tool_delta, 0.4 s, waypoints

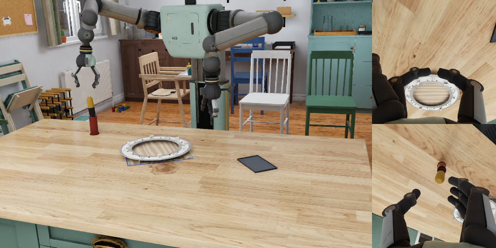R -497 367 1976, -9 99 -5, 96 10 27, 62, tips 0 -38 145, 23 37 147, 0 42 146, -23 37 147. L 99 489 1751, 1 100 1, 19 0 -98, 12, tips 0 16 129, 23 -102 129, 0 -14 130, -23 -102 129. Base. Camera 622, -1 28 96, 100 4 0

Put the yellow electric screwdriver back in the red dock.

done
